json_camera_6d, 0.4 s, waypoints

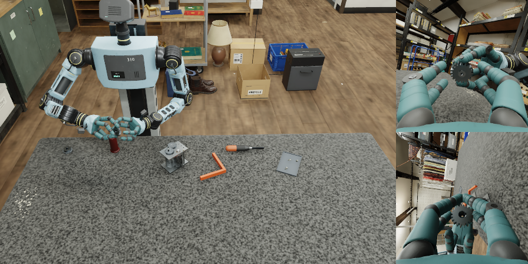R -368 3 1426, 93 36 -5, -30 83 47, 0, tips 19 -4 129, 19 6 130, -19 26 131, -19 -26 131. L -349 -7 1455, -60 22 -77, -69 -63 36, 53, tips 19 34 131, 19 -35 131, -19 -35 131, -19 35 131. Base. Camera 1146, 0 -77 -63
{"right": {"position": [-0.368, 0.003, 1.426], "rotation": [-0.218, 0.424, -0.879, -0.297, 0.829, 0.474], "gripper": 0.000, "thumb": [0.019, -0.004, 0.129], "index": [0.019, 0.006, 0.130], "middle": [-0.019, 0.026, 0.131], "ring": [-0.019, -0.026, 0.131]}, "left": {"position": [-0.349, -0.007, 1.455], "rotation": [0.408, -0.742, -0.532, -0.687, -0.633, 0.356], "gripper": 0.053, "thumb": [0.019, 0.034, 0.131], "index": [0.019, -0.035, 0.131], "middle": [-0.019, -0.035, 0.131], "ring": [-0.019, 0.035, 0.131]}, "base": [0.000, 0.000, 0.000]}

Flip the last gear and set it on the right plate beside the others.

{"right": {"position": [-0.368, 0.003, 1.426], "rotation": [-0.218, 0.425, -0.879, -0.297, 0.829, 0.474], "gripper": 0.000, "thumb": [0.019, 0.017, 0.116], "index": [0.019, -0.026, 0.107], "middle": [-0.019, -0.011, 0.113], "ring": [-0.019, 0.010, 0.114]}, "left": {"position": [-0.353, -0.004, 1.449], "rotation": [0.406, -0.741, -0.534, -0.687, -0.633, 0.356], "gripper": 0.052, "thumb": [0.019, 0.035, 0.131], "index": [0.019, -0.034, 0.131], "middle": [-0.019, -0.034, 0.131], "ring": [-0.019, 0.034, 0.131]}, "base": [0.000, 0.000, 0.000]}
